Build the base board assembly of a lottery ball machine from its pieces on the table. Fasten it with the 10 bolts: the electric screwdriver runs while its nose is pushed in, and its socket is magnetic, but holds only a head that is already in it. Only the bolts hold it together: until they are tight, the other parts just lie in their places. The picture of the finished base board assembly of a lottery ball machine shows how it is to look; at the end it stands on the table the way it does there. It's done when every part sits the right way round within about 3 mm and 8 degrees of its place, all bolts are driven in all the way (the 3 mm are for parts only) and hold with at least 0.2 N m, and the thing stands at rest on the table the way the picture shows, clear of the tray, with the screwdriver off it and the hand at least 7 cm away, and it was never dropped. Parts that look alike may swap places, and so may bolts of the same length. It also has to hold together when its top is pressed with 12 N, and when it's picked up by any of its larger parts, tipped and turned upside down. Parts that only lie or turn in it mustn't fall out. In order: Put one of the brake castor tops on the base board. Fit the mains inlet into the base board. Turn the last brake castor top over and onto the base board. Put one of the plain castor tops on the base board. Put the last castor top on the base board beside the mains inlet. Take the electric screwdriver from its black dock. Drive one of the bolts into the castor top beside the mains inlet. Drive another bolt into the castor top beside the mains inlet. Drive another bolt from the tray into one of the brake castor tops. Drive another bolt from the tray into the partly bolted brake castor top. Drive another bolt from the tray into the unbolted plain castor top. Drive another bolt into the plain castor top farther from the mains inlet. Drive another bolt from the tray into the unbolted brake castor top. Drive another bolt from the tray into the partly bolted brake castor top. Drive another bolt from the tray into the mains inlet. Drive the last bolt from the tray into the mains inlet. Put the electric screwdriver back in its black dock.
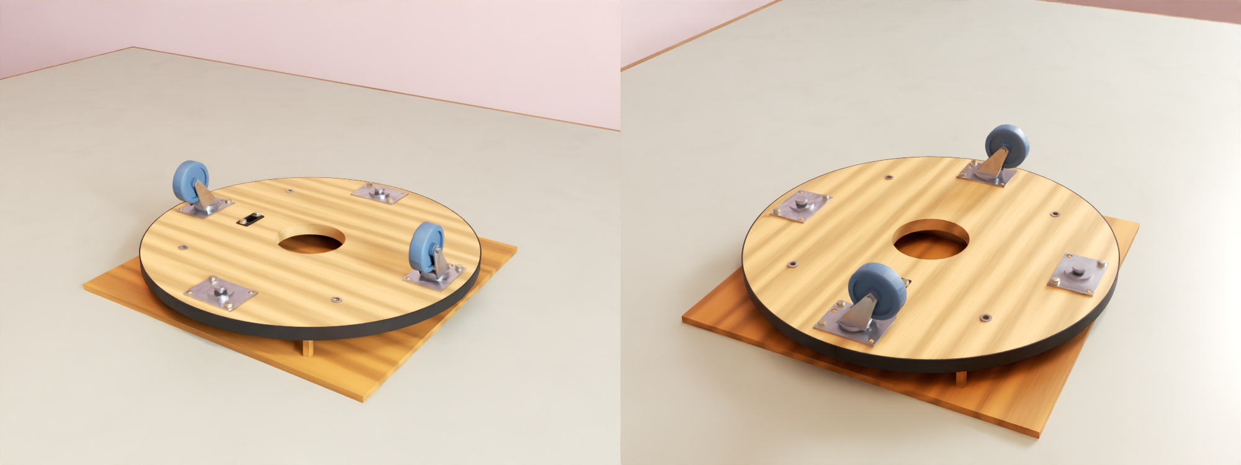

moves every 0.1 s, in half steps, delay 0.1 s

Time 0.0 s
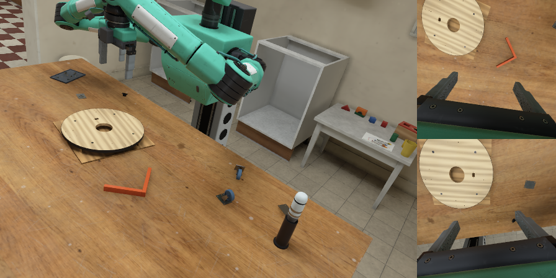C530 R425616573501600500424500565110e365601631 L448593485500600500576500435110e530578466

R502498500 L502498500
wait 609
B498498500
B492491500
L503498505 B482481500
B473472500
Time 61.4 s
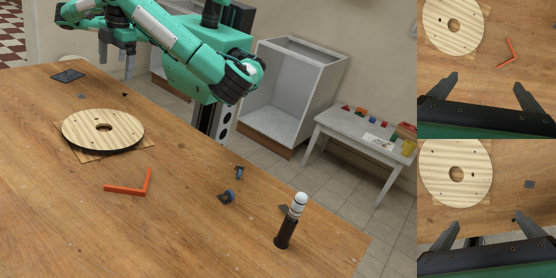C530 R425616574501600501424500565110e365601633 L448594486500600501576501435110e530578468

B465464500
B460459500
B459457501
B461458500
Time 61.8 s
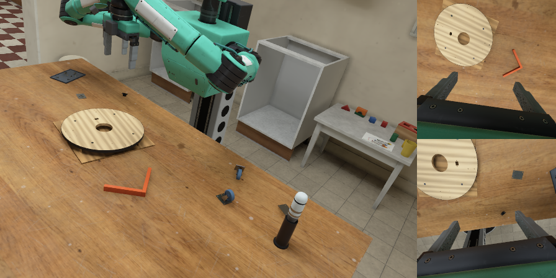C530 R423615596501600500424500565110e363601653 L446593508500600500576500435110e528578488

B464462500
B469468500
B477477500
B487487500
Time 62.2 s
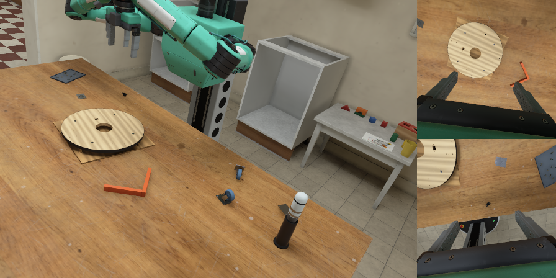C530 R421616619501600500424501565110e361601676 L443593531500600500576500435110e525578511

hold
hold
hold
hold
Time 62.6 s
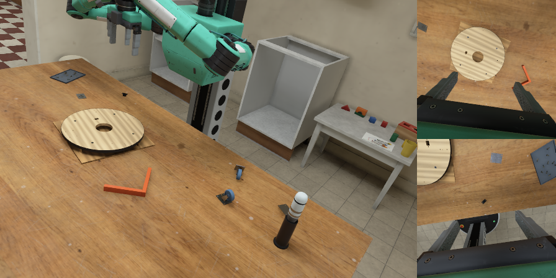C530 R420616623501600501424500565110e360601680 L443594534500600500576500435110e525578516

hold
hold
hold
hold
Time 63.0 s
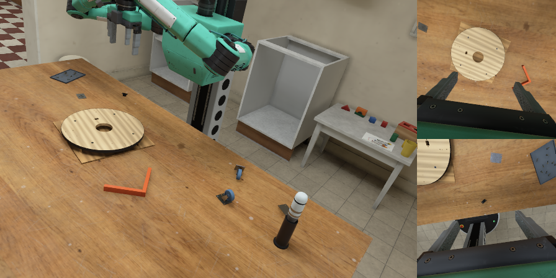C530 R420616624501600500424501565110e360601681 L443593535500600500576500435110e525578516

hold
hold
hold
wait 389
R500500500 L504500499
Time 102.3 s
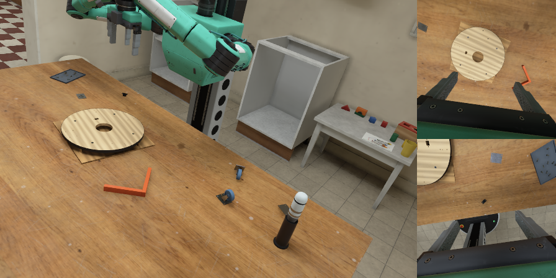C530 R420616623501600500424500565110e360601680 L443594535500600500576500435110e525578516

R495510497500506500500e499494516 L515502495500494500500e517490497
R489522494500514500492e498484530 L529508490500486500493e540478494
R481534492500524500500e497480540 L548512484500476502500e563472491
R472544488500534500490e498480547 L566520479500464500490e584470491
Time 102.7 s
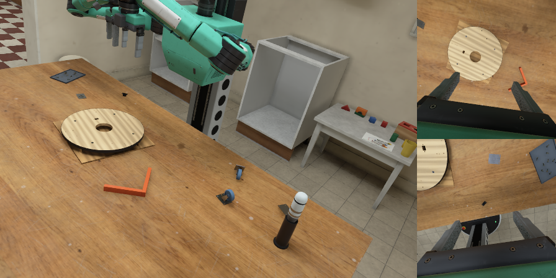C530 R418619622501600501429500570102e360599684 L447595533500600500580500441103e530576515

R463554482500548500500e501482545 L582526472500450500500e601464497
R458562479500560502488 L589530468500436500489e610466501
R457564481500566502500 L591530468500428500500e604486502
R461564481498570502489 L588530470500424500489
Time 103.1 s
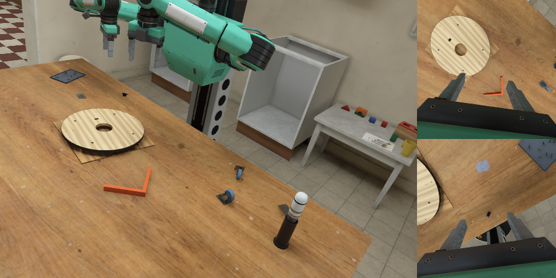C530 R408634617501600501467499594080e360598694 L467602526500600500599500485082e557568514

R463562484498572502500 L585532467500424500500
R463560484500572500488e501520513 L585530465500422500489e587520504
R463560484500572500500 L589530466500422500500
R461560483500572502488 L591530464500424500491
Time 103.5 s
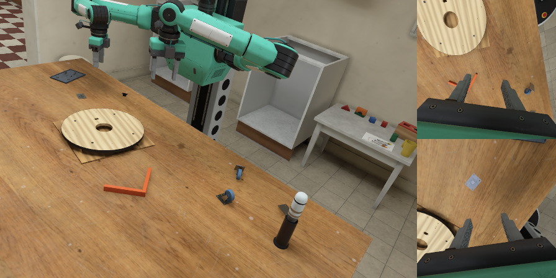C530 R401646614501600501515499599057e360602696 L483609519500600500593500536060e572572514

R461562483500570502500 L590530464500430500500
R459564483498568502491 L585528465500436500496
R456566485498564502500 L574526471500450500500
R458566485500558500495 L560522478500466498500e549518519
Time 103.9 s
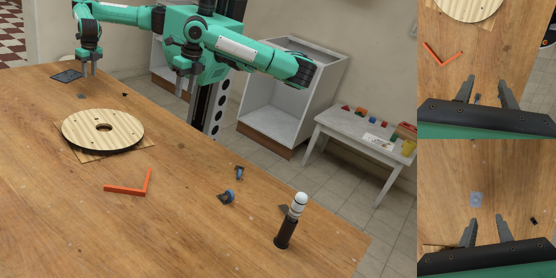C530 R392660610501600500563499578036e360608697 L502616511499600500563500577047e592579518

R468560487500544500500e502520492 L542514484500478498500
R478552489500530502500 L529506490500488500500
R487538493498516502500
R496526499498506500500 L506500501498498500503
